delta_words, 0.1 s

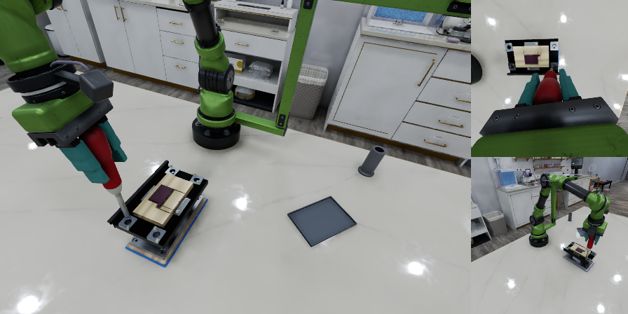R -188 264 263, 24 97 -4, -22 1 -98, 38. Camera 500, 4 67 74, 100 -6 0

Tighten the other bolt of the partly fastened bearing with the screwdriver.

R down 5 tipaway 0 close 38
